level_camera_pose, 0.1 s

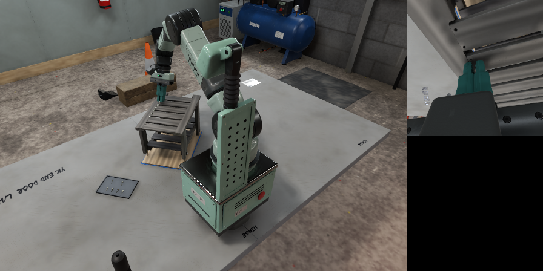R -210 661 1131, -13 94 -31, 94 2 -35, 4. Camera 1644, -1 61 79, 100 2 0
R448665533487594469594502465004

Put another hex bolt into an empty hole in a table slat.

R448665533487594469594502465000
